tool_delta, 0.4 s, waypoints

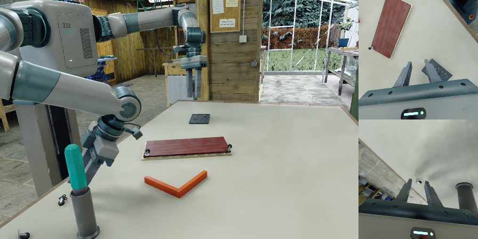R -293 354 580, -58 81 -8, 43 22 -87, 44. L 53 243 1115, -4 98 -20, -61 14 78, 44. Base. Camera 1156, -2 30 95, 100 5 0

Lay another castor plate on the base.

R499498511501500501470 B500500500
